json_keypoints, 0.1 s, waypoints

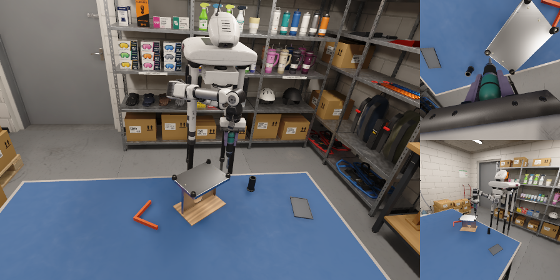R 698 -32 1132, 0 0 -100, -10 -100 0, 32. Base. Camera 1636 -299 1700, -85 16 -50, 14 99 7
{"arm": {"points": [698.9, -32.1, 1252.3, 700.8, -6.2, 1132.3, 695.8, -57.8, 1132.3]}, "base": [0.0, 0.0, 0.000]}

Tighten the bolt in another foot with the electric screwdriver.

{"arm": {"points": [704.2, -26.6, 1249.7, 704.8, -16.4, 1129.6, 704.3, -37.8, 1129.7]}, "base": [0.0, -0.4, 0.000]}
